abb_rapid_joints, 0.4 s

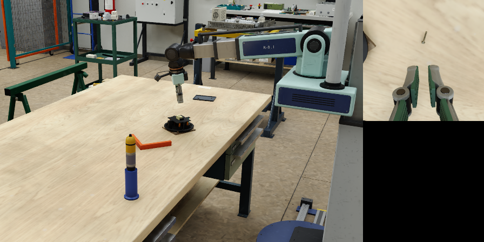R joints -3 81 80 80 -7 -86 -29, 641 -2 853, -9 -13 -99, 54 -84 6, 12. Torso joints 685. Base. Camera -200 1900 1488, 38 -86 -34, -91 -41 2
MoveAbsJ [-2.5,81.0,79.8,79.7,-7.0,-86.5,-29.0], vmax, fine, tool0;
g_MoveTo 12.0;
Set_torso [685.0];
Set_base [0.0,0.0,0.0];

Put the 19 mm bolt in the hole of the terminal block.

MoveAbsJ [0.4,79.2,70.5,70.5,-0.5,-79.6,-14.7], vmax, fine, tool0;
g_MoveTo 12.6;
